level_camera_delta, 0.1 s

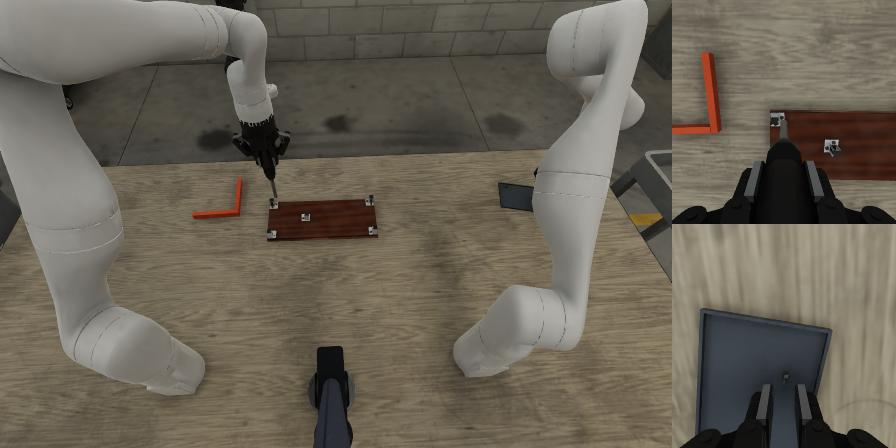R 594 771 600, 0 100 0, -1 0 -100, 16. L -172 605 590, -1 100 4, 100 0 6, 28. Camera 813, 0 84 55, 100 0 0

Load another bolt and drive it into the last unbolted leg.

R499499501500517500493 L500499500500500500472
